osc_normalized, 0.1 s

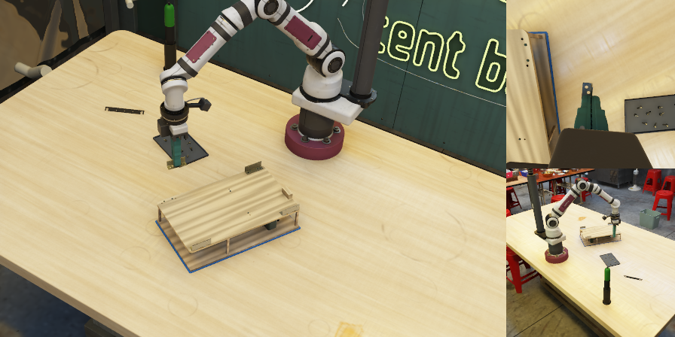R 392 -205 105, -2 0 -100, -57 -82 1, 0. Camera 1498 624 1301, -66 -36 -66, -52 85 5

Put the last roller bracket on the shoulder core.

[0.121, 0.053, 0.005, 0.011, -0.004, 0.042, 1.00]
